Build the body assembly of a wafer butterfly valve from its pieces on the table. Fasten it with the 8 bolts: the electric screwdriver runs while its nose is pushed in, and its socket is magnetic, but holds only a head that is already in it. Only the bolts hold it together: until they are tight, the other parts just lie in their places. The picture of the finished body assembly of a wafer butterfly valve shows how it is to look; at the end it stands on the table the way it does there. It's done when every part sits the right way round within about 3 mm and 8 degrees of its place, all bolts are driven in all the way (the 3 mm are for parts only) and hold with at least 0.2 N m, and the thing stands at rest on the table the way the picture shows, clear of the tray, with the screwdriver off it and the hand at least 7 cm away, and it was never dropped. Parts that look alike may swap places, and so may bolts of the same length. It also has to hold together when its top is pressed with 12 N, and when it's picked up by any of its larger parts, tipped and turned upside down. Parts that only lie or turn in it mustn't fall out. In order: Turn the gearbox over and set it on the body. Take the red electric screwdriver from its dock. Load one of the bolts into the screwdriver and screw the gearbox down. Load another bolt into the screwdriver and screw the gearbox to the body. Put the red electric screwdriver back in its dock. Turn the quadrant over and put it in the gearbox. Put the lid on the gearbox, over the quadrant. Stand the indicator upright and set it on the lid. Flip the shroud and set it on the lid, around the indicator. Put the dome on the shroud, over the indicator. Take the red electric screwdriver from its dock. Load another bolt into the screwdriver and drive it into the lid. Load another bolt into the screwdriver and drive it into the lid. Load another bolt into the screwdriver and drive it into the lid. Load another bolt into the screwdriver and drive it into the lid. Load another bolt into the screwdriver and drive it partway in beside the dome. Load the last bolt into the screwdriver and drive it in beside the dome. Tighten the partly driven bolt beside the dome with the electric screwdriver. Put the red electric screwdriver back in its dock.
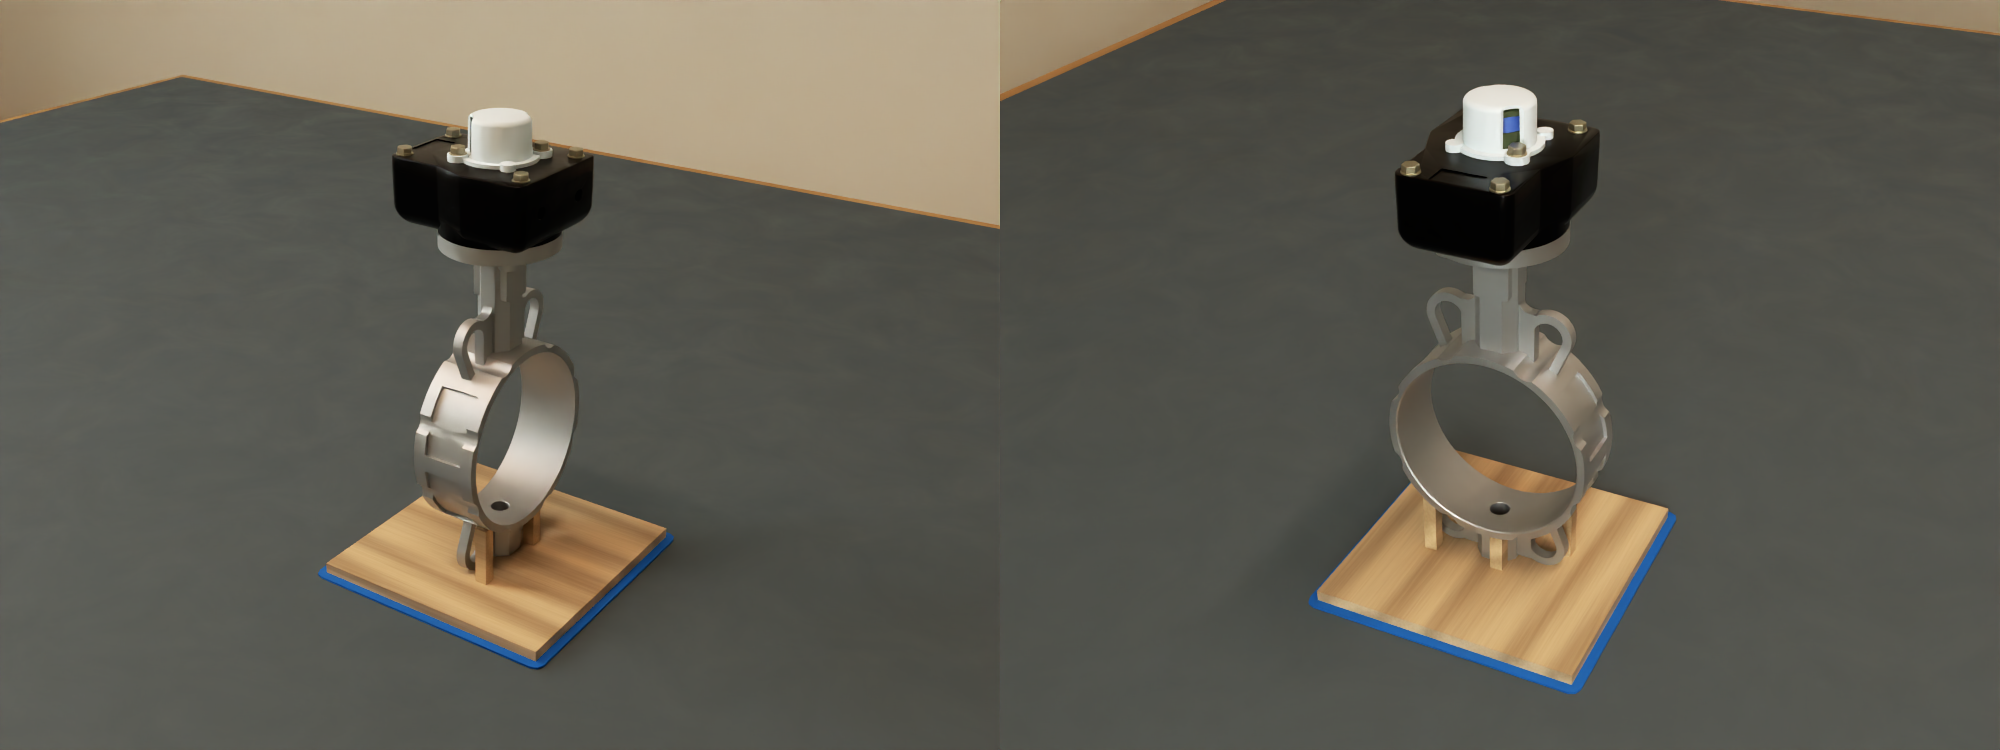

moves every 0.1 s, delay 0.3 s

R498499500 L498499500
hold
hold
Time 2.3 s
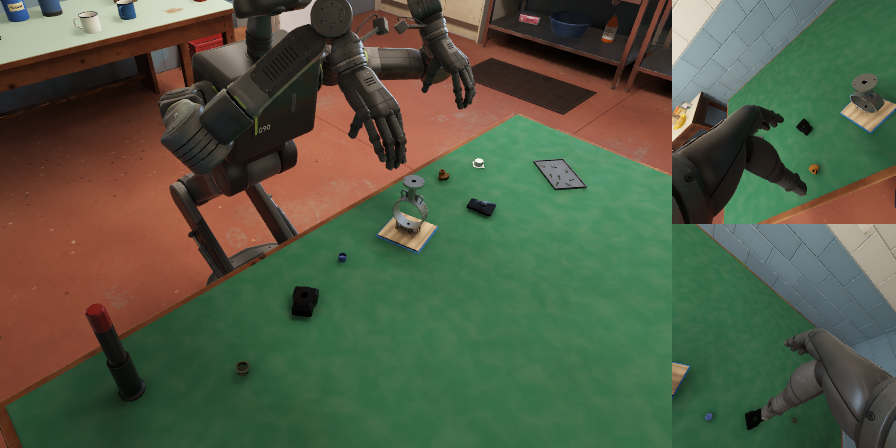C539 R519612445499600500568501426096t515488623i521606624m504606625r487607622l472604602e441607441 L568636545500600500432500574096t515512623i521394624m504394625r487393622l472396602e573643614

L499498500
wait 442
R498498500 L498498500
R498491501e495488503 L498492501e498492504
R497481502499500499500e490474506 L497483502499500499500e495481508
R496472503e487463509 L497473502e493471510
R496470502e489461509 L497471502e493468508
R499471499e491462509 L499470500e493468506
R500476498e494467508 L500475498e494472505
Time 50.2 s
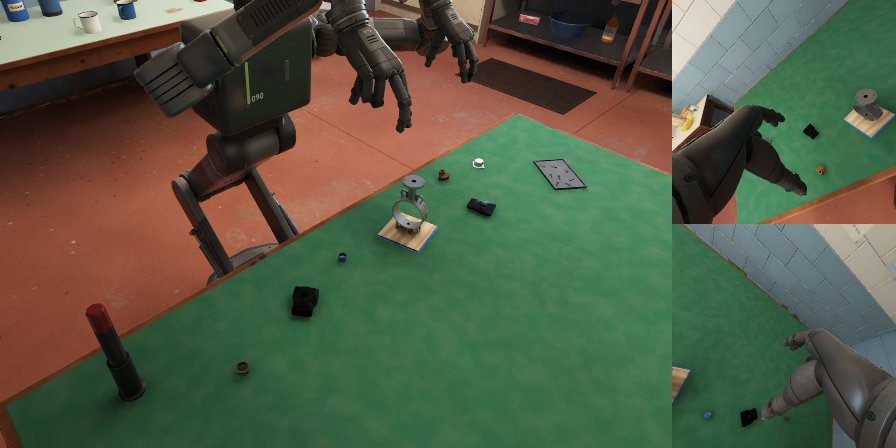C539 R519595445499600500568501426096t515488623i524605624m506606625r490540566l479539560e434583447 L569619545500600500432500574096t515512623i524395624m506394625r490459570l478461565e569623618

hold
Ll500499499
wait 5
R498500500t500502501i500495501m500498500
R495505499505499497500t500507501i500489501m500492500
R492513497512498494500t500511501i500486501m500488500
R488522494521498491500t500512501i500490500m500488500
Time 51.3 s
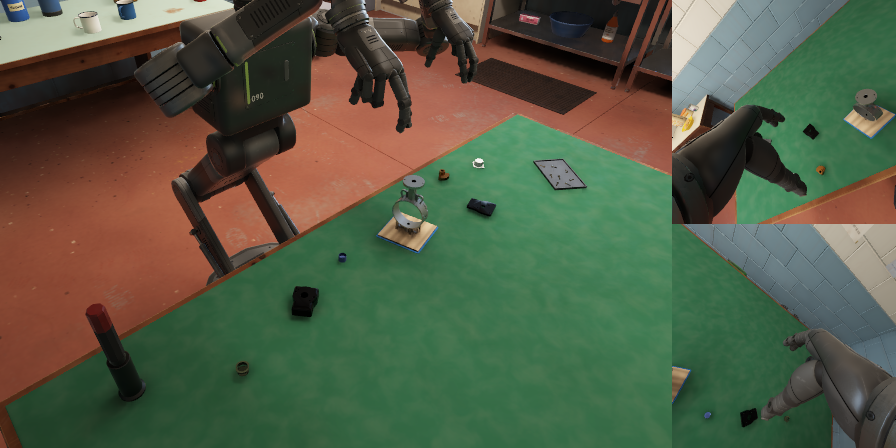C539 R519595445499600500568501426096t515488623i524605624m506606625r490540566l479539560e434583447 L569619545500600500432500574096t515512623i524395624m506394625r490460566l479461560e569623618

R486528492529498488500t500505500i500496500m500495500
R485531491536500486500t500505500i500499500m500495500
R485532491540501486500t500508501i500496500m500496500r500500499
R485532492542503488500t500519500i499490500m500490499r500500497l500500498
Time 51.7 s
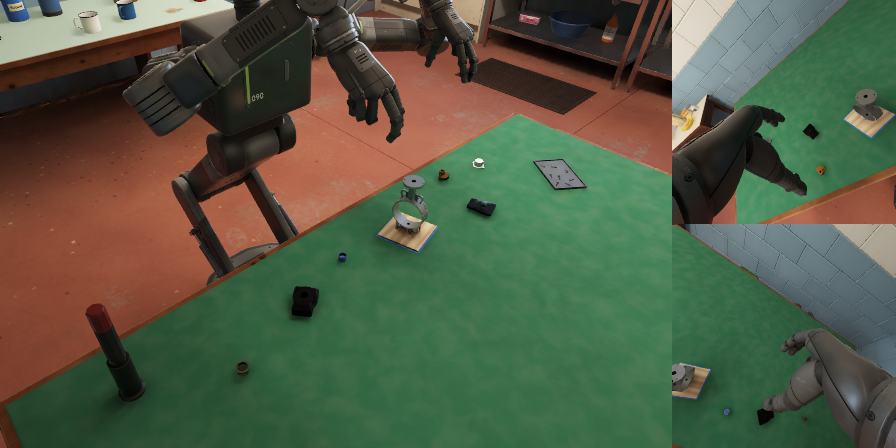C539 R517600445506599515569507428079t515498624i524591626m506595625r490540566l479539560e429589443 L569619545500600500432500574096t515512623i524395624m506394625r490460566l479461560e569623618

R486532493544504489500t501528498i499486500m500487499
R487532494545506491500t500495499i500504500m500502500r500500501l500500501
R488531494546508493500
R489530496546508496500
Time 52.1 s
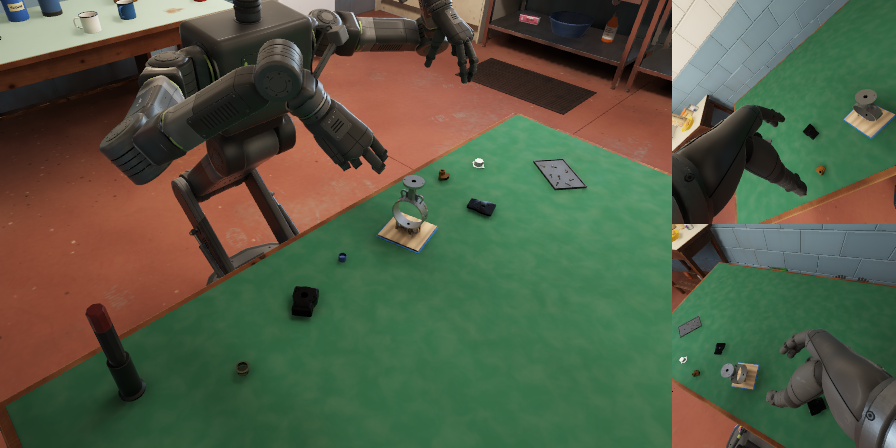C539 R512614443524569568572534440057t515513625i523584626m506586625r490540564l479539558e416609437 L568619545500600500432500574096t515512623i524395624m506394625r490460566l479461560e569623618

R489530498547509497500
R489529499547509499500
R489528500547509500500e476537514
R489527501548510502500
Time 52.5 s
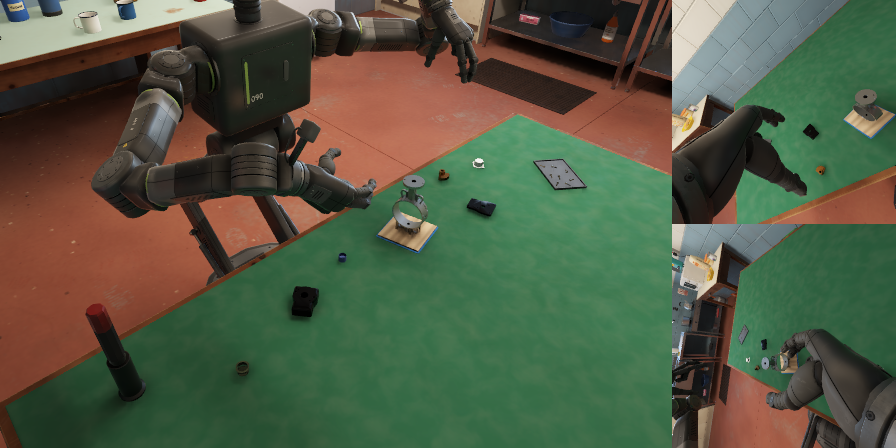C539 R508625442537513592570561464070t515505624i524590626m506590625r490540566l479539560e406629438 L568619545500600500432500574096t515512623i524395624m506394625r490460566l479461560e569623618

R489526503548510503500
R489525504548509504500
R490524504547509505500
R490523504547509506500
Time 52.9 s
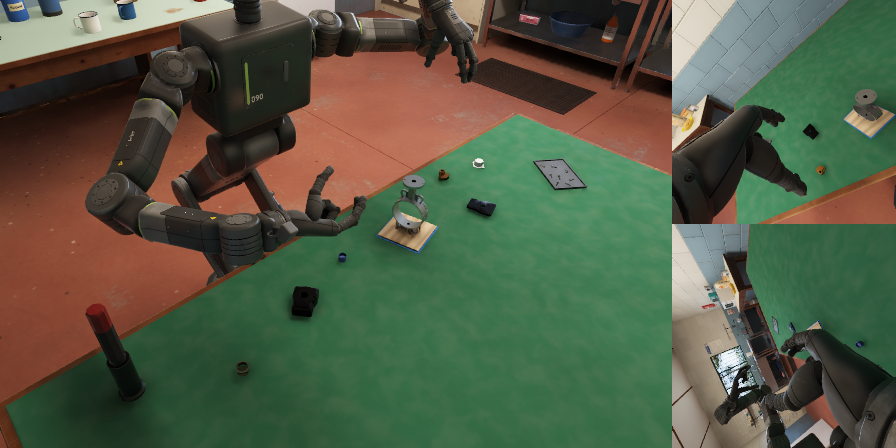C539 R505633441548462579567574496071t515504624i524590626m506590625r490540566l479539560e396644444 L568619545500600500432500574096t515512623i524395624m506394625r490460566l479461560e569623618

R490521505547509507500
R490521505548509507500e472514522
R491519505547510508500
R491518505547510508500
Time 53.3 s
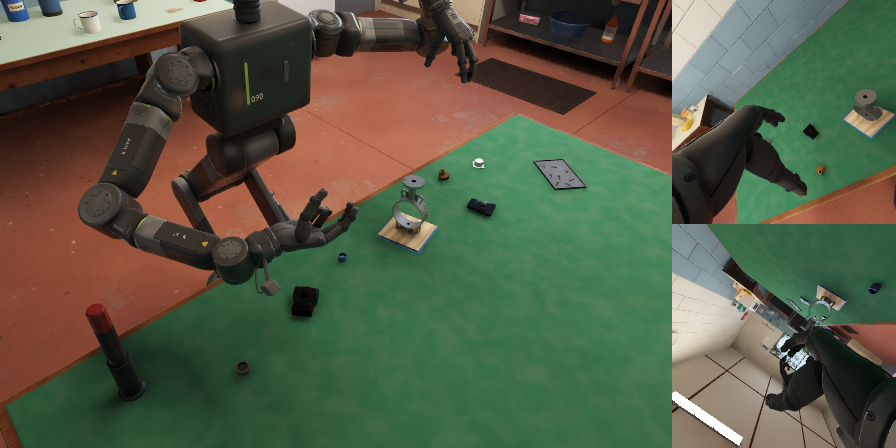C539 R501643441562426525563566541071t515504624i524590626m506590625r490540566l479539560e386656452 L568619545500600500432500574096t515512623i524395624m506394625r490460566l479461560e569623618

R491516505547510508500
R492516504547510509500
R492515503546510509500
R492515502547511509500
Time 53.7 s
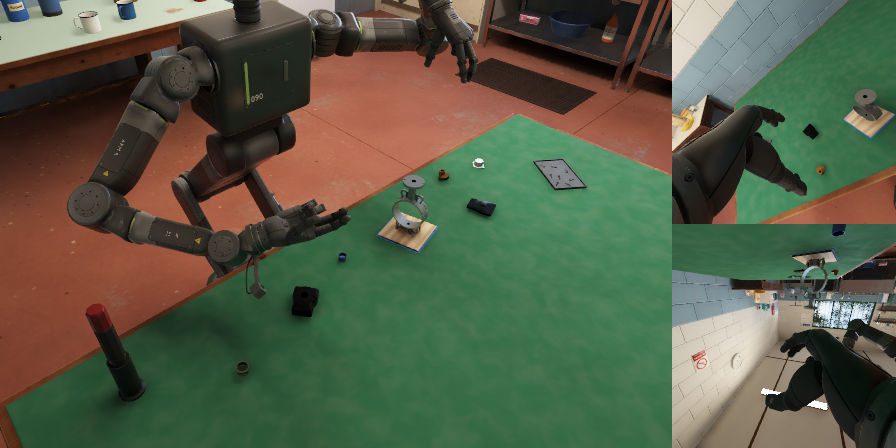C539 R498651440570437468564536568071t515504624i524590626m506590625r490540566l479539560e375661461 L568619545500600500432500574096t515512623i524395624m506394625r490460566l479461560e569623618

R493515502546511510500
R493515500545511511500
R493515498545512511500
R492516497545513512500e526528520
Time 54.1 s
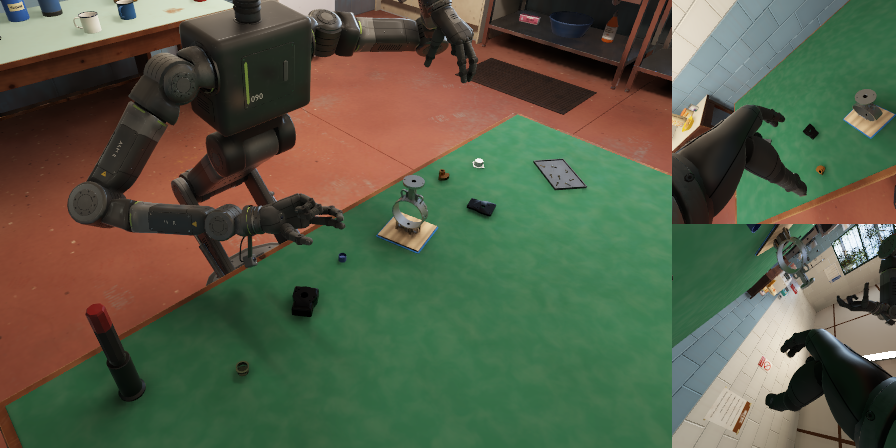C539 R495658439569475432571503571071t515504624i524590626m506590625r490540566l479539560e368667471 L568619545500600500432500574096t515512623i524395624m506394625r490460566l479461560e569623618

R492517496545514513500
R493518494544514514500
R493519492542515515500
R493522493541515516500
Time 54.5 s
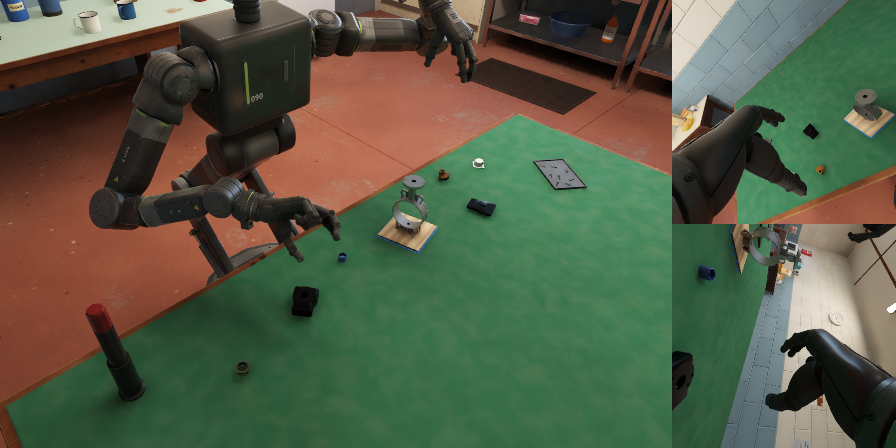C539 R491668439554540426584474547071t515504624i524590626m506590625r490540566l479539560e374677480 L568619545500600500432500574096t515512623i524395624m506394625r490460566l479461560e569623618

R493523493540515516500
R493524493536514516500
R494523493532512515500
R495522495526510513500
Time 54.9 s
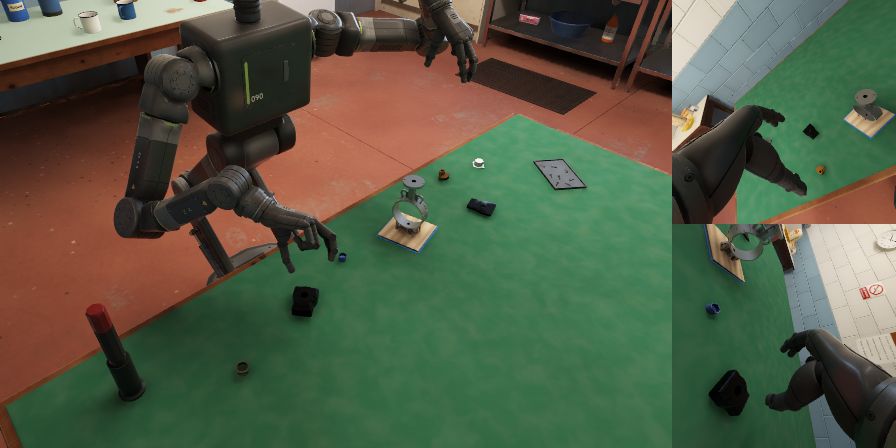C539 R488677437531581451595474517071t515504624i524590626m506590625r490540566l479539560e387681477 L568619545500600500432500574096t515512623i524395624m506394625r490460566l479461560e569623618

R496520496520508511500
R497518498512504507500
R498515499
R499510500
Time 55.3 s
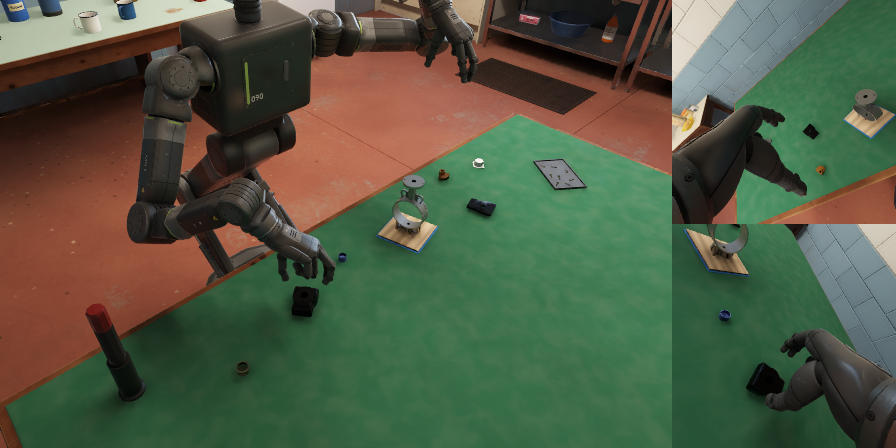C539 R485688436504600493599495490071t515504624i524590626m506590625r490540566l479539560e397678470 L568619545500600500432500574096t515512623i524395624m506394625r490460566l479461560e569623618

hold
R499500500
hold
hold
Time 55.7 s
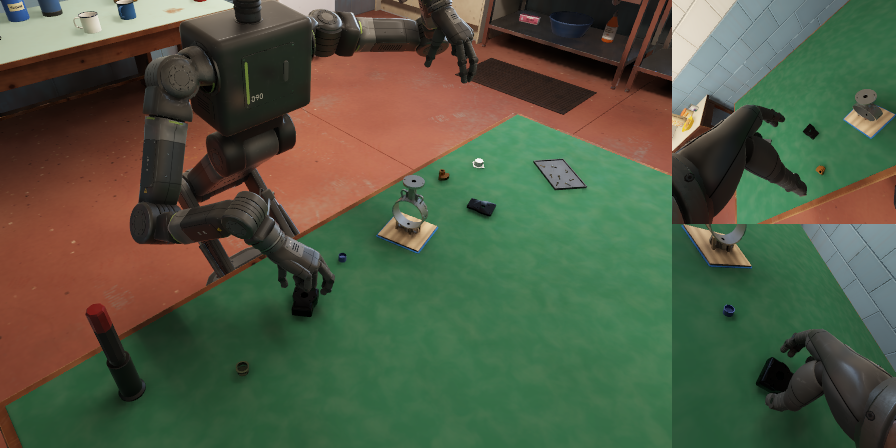C539 R484694436500600501599500488071t515504624i524590626m506590625r490540566l479539560e399679469 L568619545500600500432500574096t515512623i524395624m506394625r490460566l479461560e569623618

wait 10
R499503501499501500500
R499511502
R499516504499501501500
R499514502
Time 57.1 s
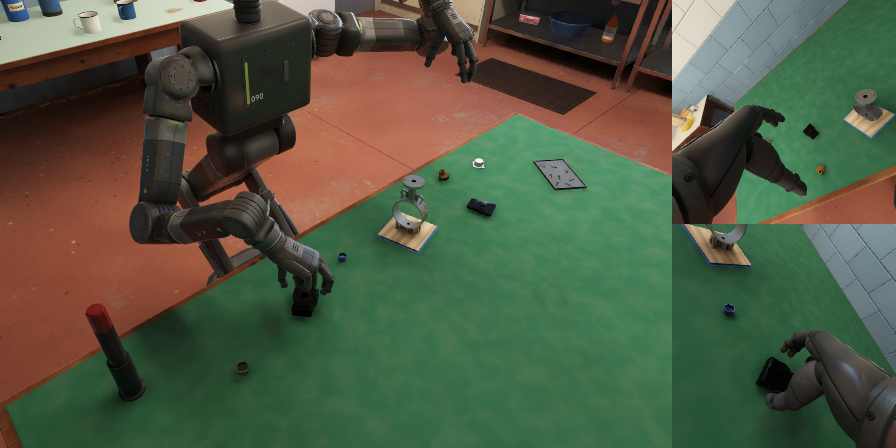C539 R484694436500600500599500488071t515504624i524590626m506590625r490540566l479539560e399679470 L568619545500600500432500574096t515512623i524395624m506394625r490460566l479461560e569623618

R500509501
R500506500
R500504500e501504505
hold
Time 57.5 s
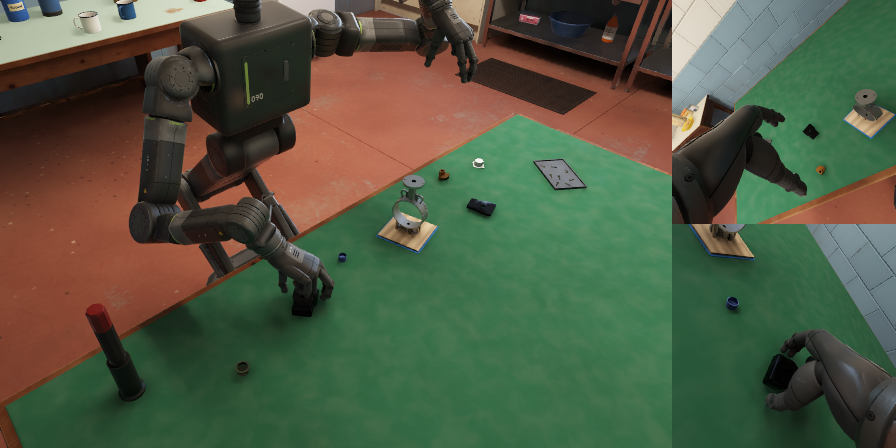C539 R484699437499600499599501487071t515504624i524590626m506590625r490540566l479539560e398680472 L568619545500600500432500574096t515512623i524395624m506394625r490460566l479461560e569623618

hold
R499499500
Rt500506500i500496500m500495500
hold
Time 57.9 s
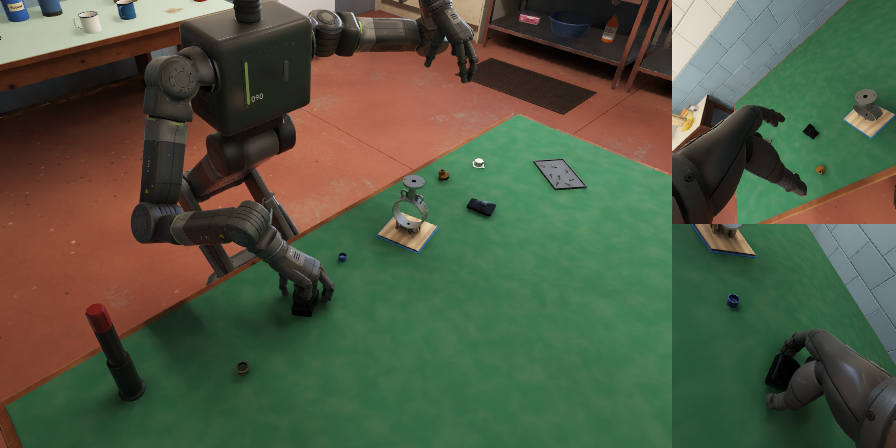C539 R484701437499600499599501487071t515504624i524590626m506590625r490540566l479539560e398681473 L568619545500600500432500574096t515512623i524395624m506394625r490460566l479461560e569623618

Ri500496500m500495500
Ri500501500m500499500
Rt500506500i500498500m500497500r500500499l500500499
Rt500510500i500495500m500495500r500500497l501500497
hold
Rt500509499i500495499m500495499r500500497l501500497
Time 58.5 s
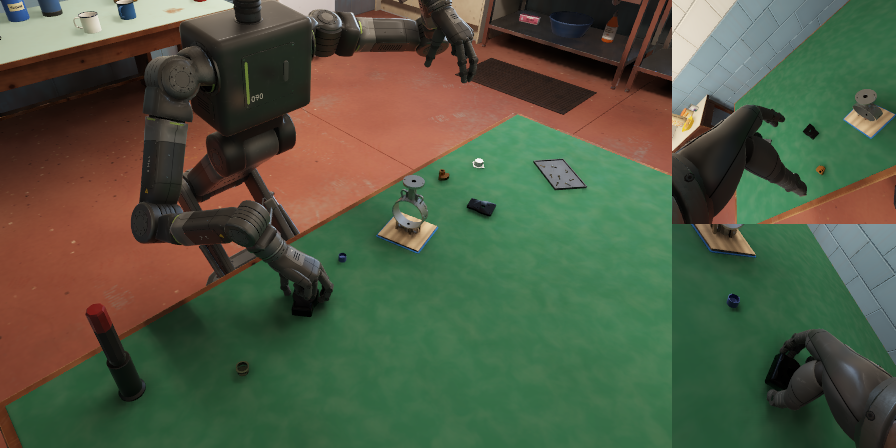C539 R484701437499600499599501487061t515509624i524586626m506585625r490540566l479539560e398681473 L568619545500600500432500574096t515512623i524395624m506394625r490460566l479461560e569623618

Ri500496500r500500497l501500497
Rt500510499i500494500m500493499
Rm500492499r500500497l500500498
Rt501510499r500500497l500500498
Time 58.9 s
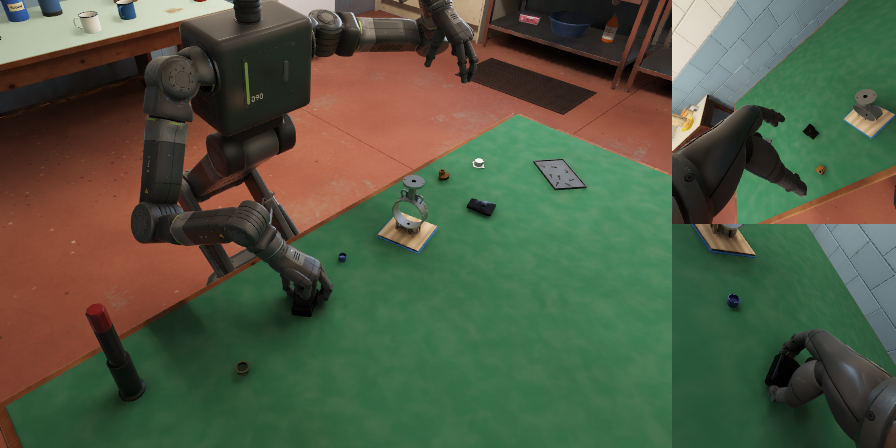C539 R484701437499600499599501487051t515516624i524582625m506582625r490540563l479539557e398681473 L568619545500600500432500574096t515512623i524395624m506394625r490460566l479461560e569623618

R499497500l500500498
R499493500t501511498r500501498l500501498
R500488500m500494499r500501498l500501498
R500485500
R499484499r500501499l500501499
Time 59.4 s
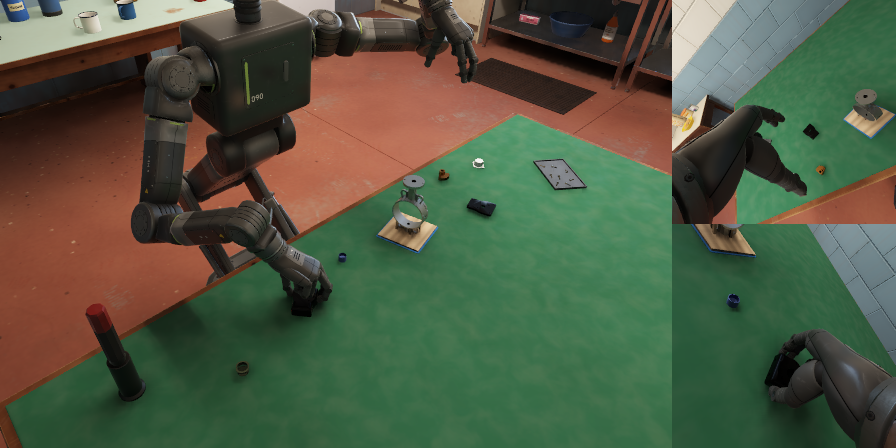C539 R484701437499600499599501487051t515516624i524581626m506581625r490540559l479540554e398681473 L568619545500600500432500574096t515512623i524395624m506394625r490460566l479461560e569623618

R499486499t500511499
R499491500r499502499l500501499
R499495500
hold
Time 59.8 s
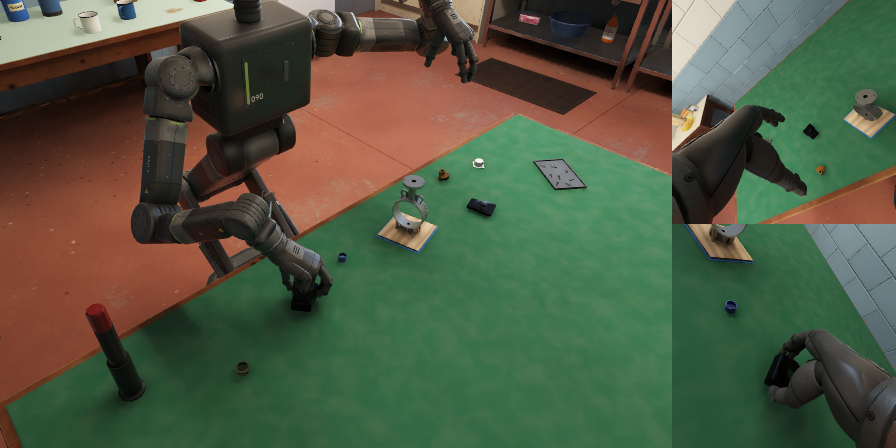C539 R484696437499600499599501487050t516516624i524581626m506581625r490541557l478541552e399680471 L568619545500600500432500574096t515512623i524395624m506394625r490460566l479461560e569623618

hold
R500499500r500501500
hold
hold
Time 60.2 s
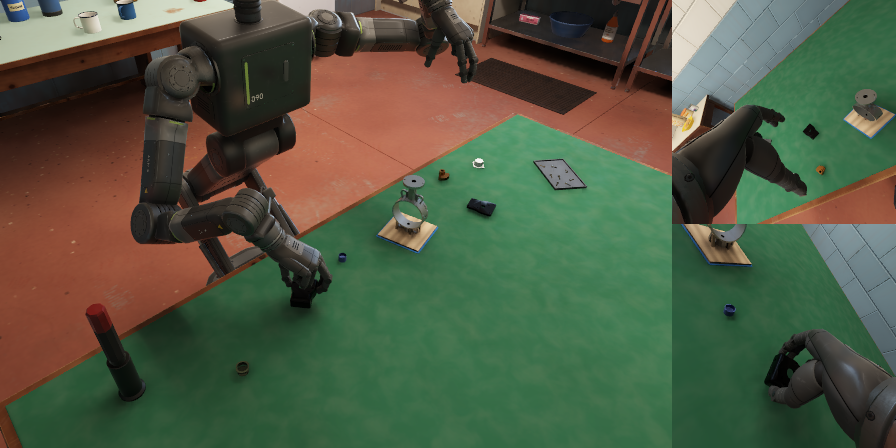C539 R484694437499600499599501487051t516515624i524581626m506581625r490542556l478542551e399679470 L568619545500600500432500574096t515512623i524395624m506394625r490460566l479461560e569623618

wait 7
Ri499495499
hold
hold
hold
hold
hold
hold
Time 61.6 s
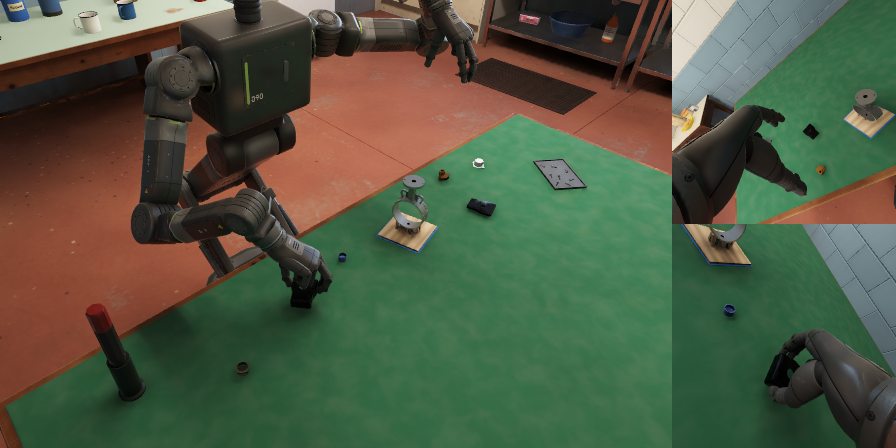C539 R484693437499600499599501487050t516515624i523581625m506581625r490543556l478542551e399679470 L568619545500600500432500574096t515512623i524395624m506394625r490460566l479461560e569623618

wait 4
Ri500495500
hold
hold
R499498500 L498499499t500497501i500506501m500503500
R499491500501501499500 L495500494499501501500t500495501i500508501m500505500e500496501
R500483501502501497500 L491501488497503501500i500507501e500494502
R501478501507502494500 L488502483496504502500t500496501m500505500e501494500
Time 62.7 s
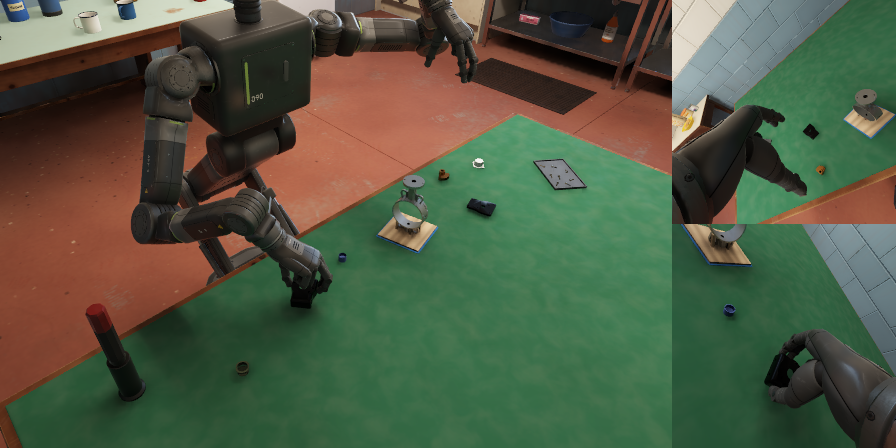C539 R484693437499600499599501487051t516515624i524581625m506581625r490543556l478542551e399679470 L568619545500600500432500574096t515512623i524395624m506394625r490460566l479461560e569623618

R502477502512503491500 L485503479495505503500t500495500i500501500m500505500e502496496
R503477501516505488500 L482502475494506503500t500496501i500501500m500501500
R504479501519505488500 L481503472492508504500t500484502i499507501m500506501r500500498l500500498
R504481501520505488500 L481503471491509504500t501472501i499514501m500513500r500500497l500500497
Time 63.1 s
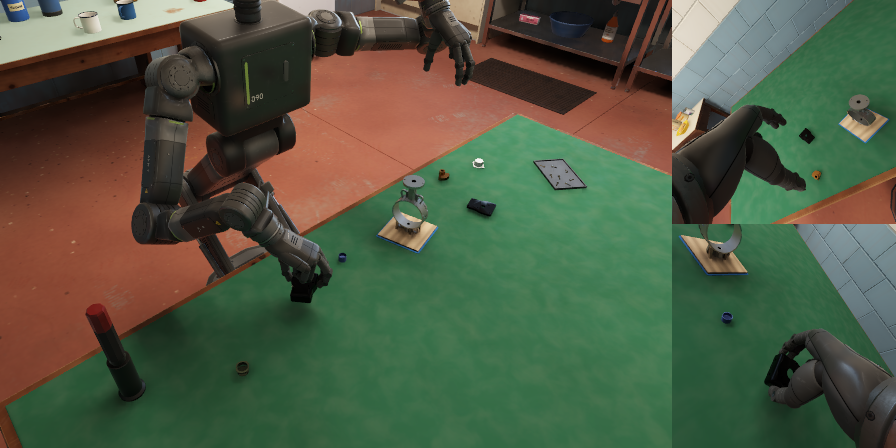C539 R485688437503600503599497485051t516515624i524581625m506581625r490543556l478542551e400679469 L566619540499600497435501576091t515507624i524403626m506399625r490460566l479461560e569622618

R504481501521506489500 L481504471491509505500t501471500i499515501m500514500r500500497l501500497
R504484502521506490500 L480503472491509505500t500511498i501494499m500497499r500500502l500500501
R504485502522506491500 L480503472490510505500r500500502
R504486502522506491500 L481503472489510505500
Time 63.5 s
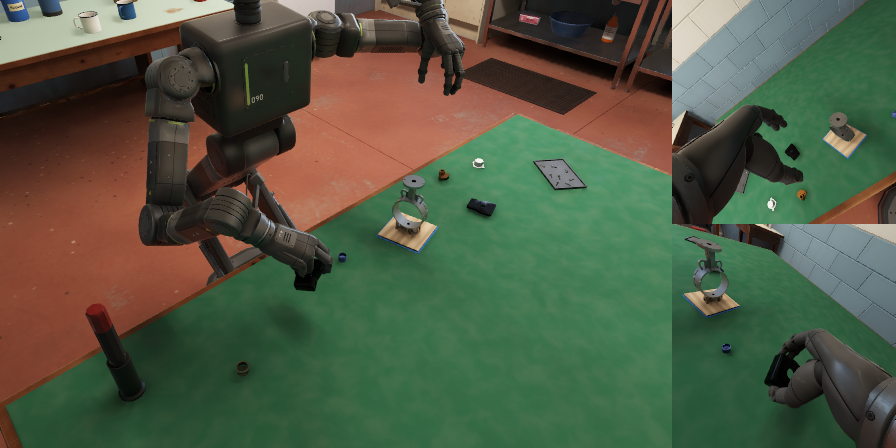C539 R487680439520594527596487476050t515515624i524581625m506581625r490543556l478542551e403680470 L558621529493599488443506582068t515491626i523410627m506407626r490460564l479461558e571623613

R503486502522506492500 L481504472489510505500i500496499r500500501l500500501
R503487502523506492500 L481504471490510505500
R503488502523505493500e513504510 L481504472490510505500
R504489502523505494500 L481504472489511506500
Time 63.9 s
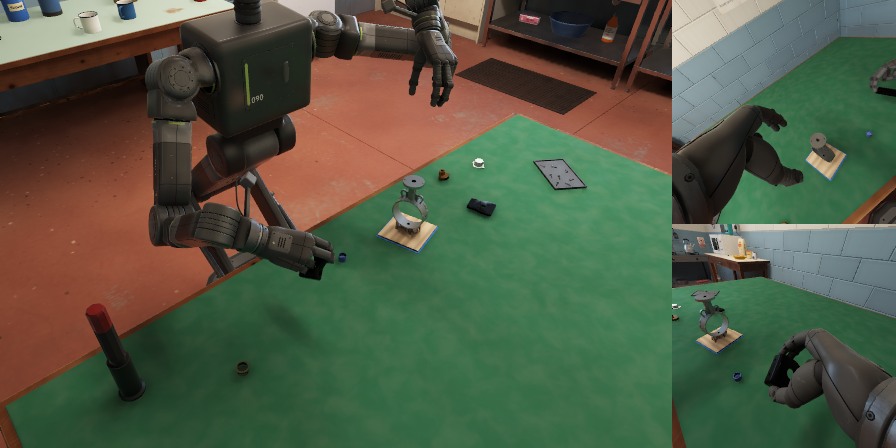C539 R489673440535578551592484463050t515515624i524581625m506581625r490543556l478542551e407682472 L551623517484596476454514588080t515500625i524405626m506405625r490460565l478461559e571629607

R504488503523505495500 L482504473489511506500
R504489503524505495500 L482504473489510505500
R504489503524505495500 L482504473489510505500
R503489503524505496500 L481504472489510505500
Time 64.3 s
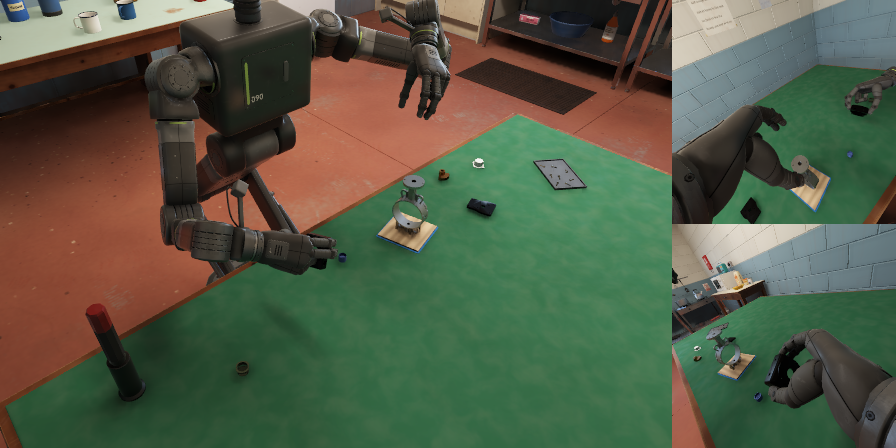C539 R491668441545558568587488453050t515515624i524581625m506581625r490543556l478542551e412683475 L544624506474591468464522591083t515502624i524404625m506404625r490460566l478461559e570636600

R503488503524505496500t501512499 L481504472490510505500
R503489504524505496500e498505510 L480504472490510505500
R504489504524505497500 L480504471490510505500
R504489505524504498500e494505510 L480504471490510505500
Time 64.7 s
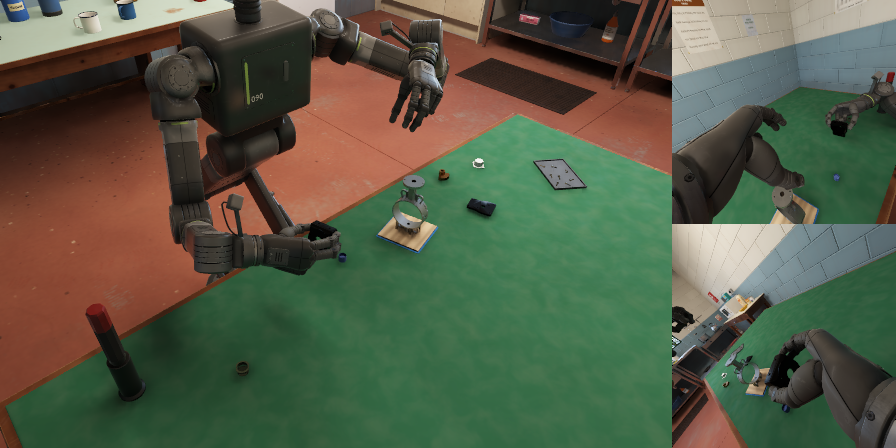C539 R493662443554525580583502444050t515515624i524581625m506581625r490543556l478542551e415685480 L535626492461582458477535591083t515502624i524404625m506404625r490460566l478461559e567645593

R504488505524504497500e491505509 L480505471490509505500
R504489505524504498500 L480507471491509505500
R504488506524504498500e492506511 L479507472491508505500
R505486506524504498500e490505511 L479508474492507504500
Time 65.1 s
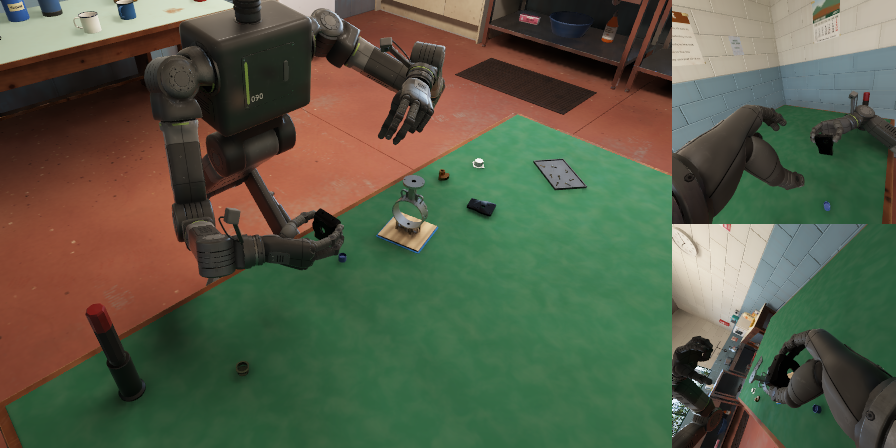C539 R496656444560495580579518442050t515516624i524581625m506581625r490543556l478542551e415688484 L527628480449573454488546588083t515502624i524404625m506404625r490460566l478461559e563653583

R505486507523504498500 L480510476493506503500
R505486506522504498500m500493499e493504511 L481509480495505502500
R505488507520503499500e490503507 L483510483497503502500
R504488506516502500500 L484510487498502501500
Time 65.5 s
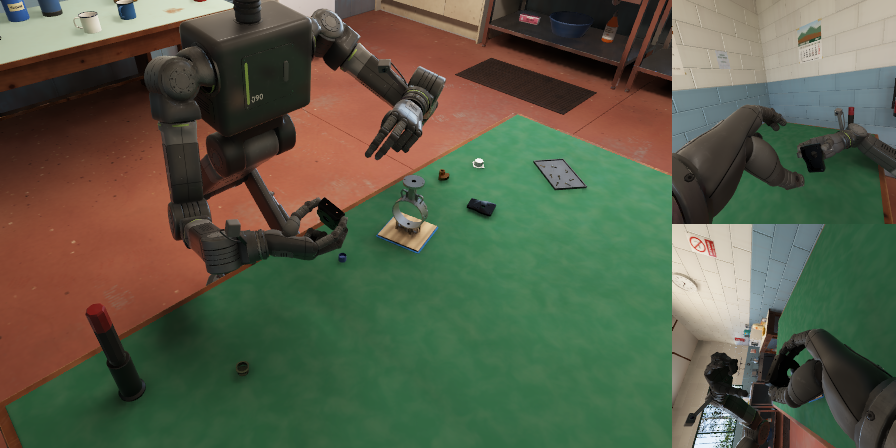C539 R498651446563468570577536447050t515516624i524581625m506581625r490543556l478542551e411690488 L519631468439564453494556583083t515502624i524404625m506404625r490460566l478461559e556660573

R504489506513502500500 L486510489
R503491504510502499500t502511499 L489508492
R502492504508501499500 L491507495
L495503498
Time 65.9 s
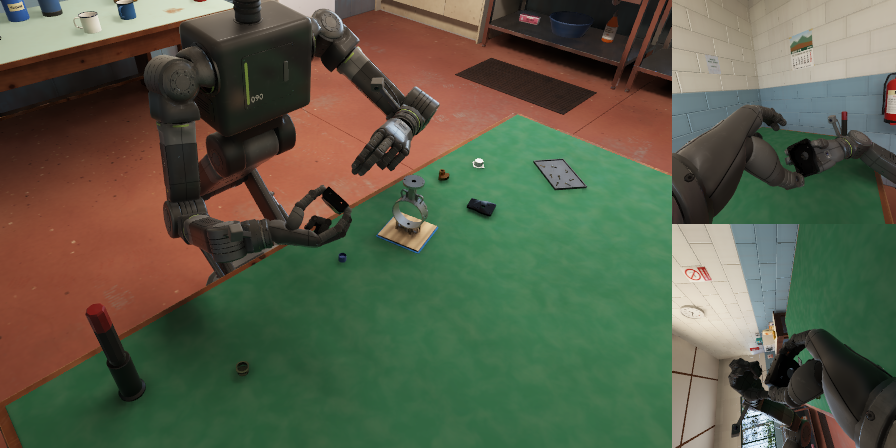C539 R500645447566449556575549455050t515516624i524581625m506581625r490543556l478542551e408691491 L512635460435560453498560580083t515502624i524404625m506404625r490460566l478461559e551663567

Rt501512498
Rm500494499
hold
hold
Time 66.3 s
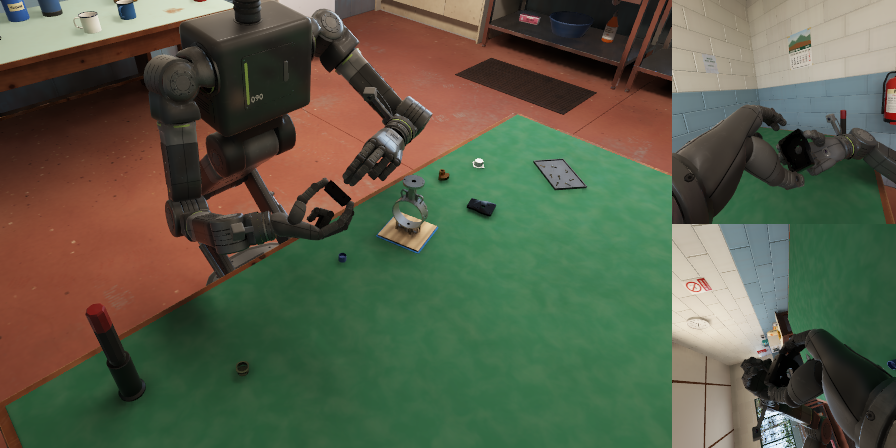C539 R501642448566443548575553460050t516515625i524581625m506581625r490543556l478542551e409692493 L508638457435560453498560580083t515502624i524404625m506404625r490460566l478461559e548665565

hold
Rt500511499
R500498501500501500500
hold
hold
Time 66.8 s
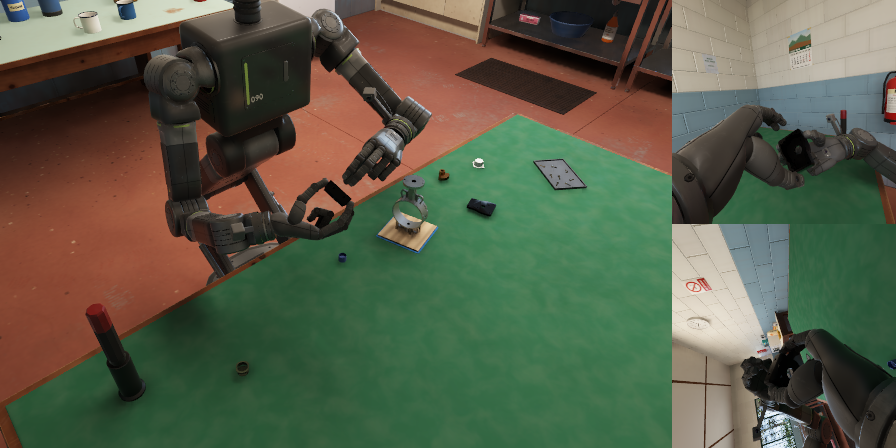C539 R501642448566443548575553460050t516516624i524581625m506581625r490543556l478542551e409692493 L508638457435560453498560580083t515502624i524404625m506404625r490460566l478461559e548665565

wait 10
L499499501
L496502498499501501500
L493506495499502501500
L490509493499502501500
L490509494499502501500
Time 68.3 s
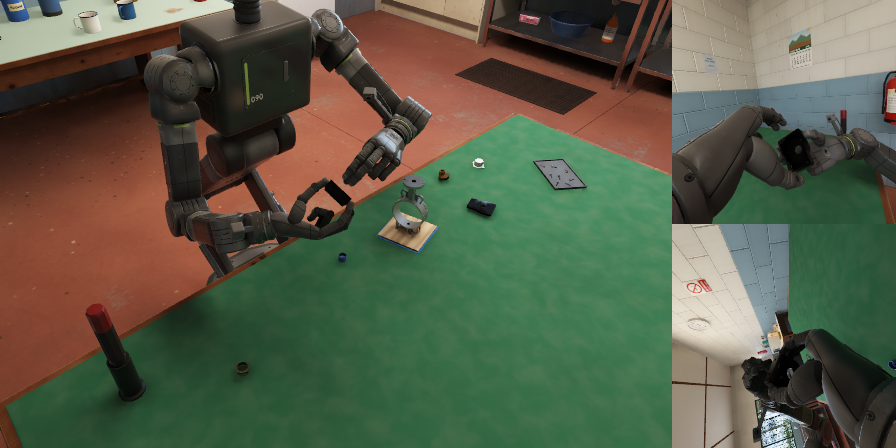C539 R501642448567443548575553459050t516516624i524581625m506581625r490543556l478542551e409692494 L508638457435560453498560580083t515502624i524404625m506404625r490460566l478461559e548665565

L491506496
L495503497
L497502499
L498501500
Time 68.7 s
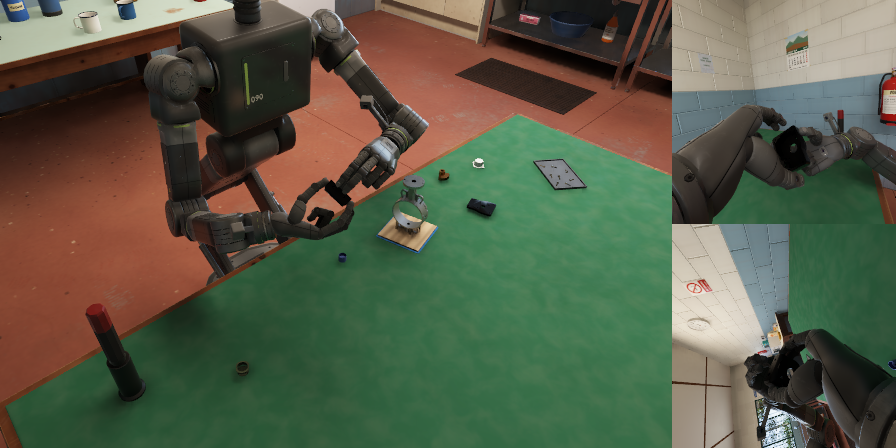C539 R501642448567443548575553459050t516516624i524581625m506581625r490543556l478542551e409692494 L505642454433558454499561579083t515502624i524404625m506404625r490460566l478461559e545667563

L498500500
hold
hold
Lt500498500i500503500m500503500
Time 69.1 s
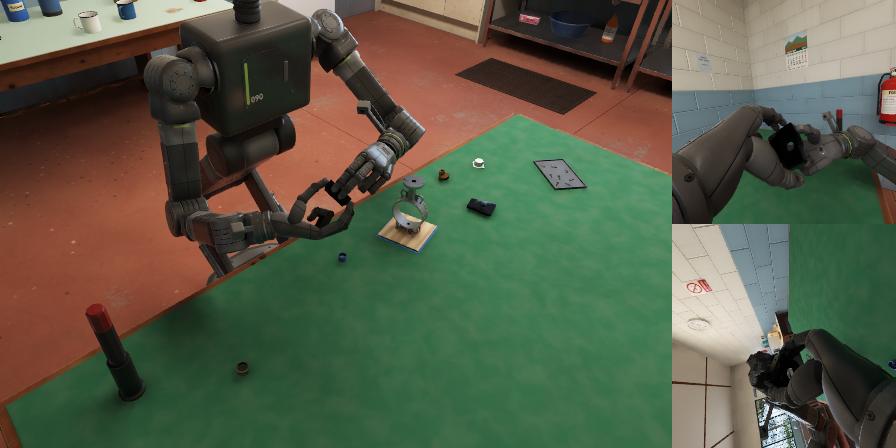C539 R501642448567443548575553459050t516516624i524581625m506581625r490543556l478542551e409692494 L503643453432558454499561579083t515502624i524404625m506404625r490460566l478461559e544668562

Lt500495500i500506500m500506500
hold
Li500502500m500502500
Lt500492500i500504500m500504500r500500498l501500498
Lt500488500i500506500m500506500r500500497
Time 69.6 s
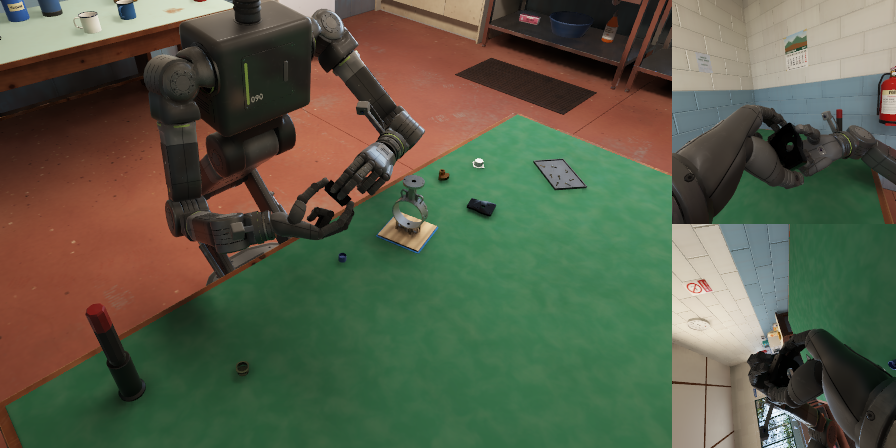C539 R501642448567443548575553459050t516516624i524581625m506581625r490543556l478542551e409692494 L503643453432558454499561579076t515499624i524408625m506408625r490460566l478461559e544668562

Rt500512498 Lt500491500r500500497l501499497
Lt500491500i500505500m500505500r500500497
Lt500499500i500502500m501501500r500500503l500500502
Lt500495500i500503500m500502500r500500503
Lt500490500i500505501m500504500r500499500l500501500
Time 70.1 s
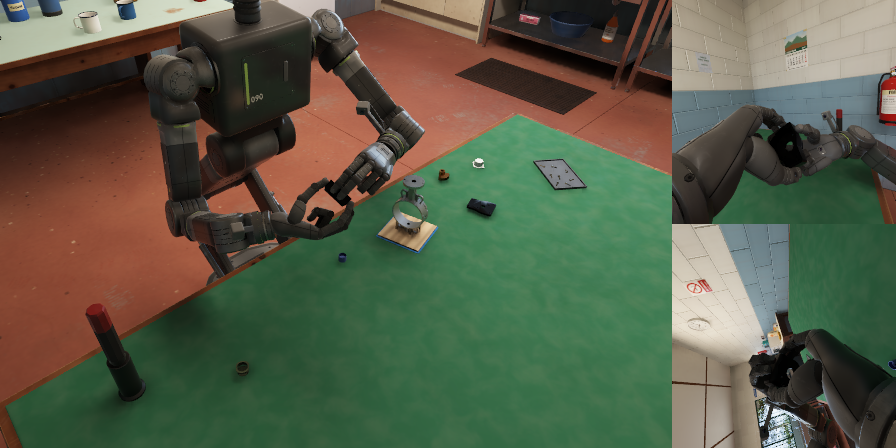C539 R501642448567443548575553459050t516516624i524581625m506581625r490543556l478542551e409692494 L503643453432558454499561579065t515493624i524413625m506413625r490460563l479460557e544668562

Lt500487499i499506500m500505499r500500497l500500497
Lr500500497l501500497
Rm500493499 Lm500505500r500500497l501499498
Lt501488500i500506500r500500497l501499498
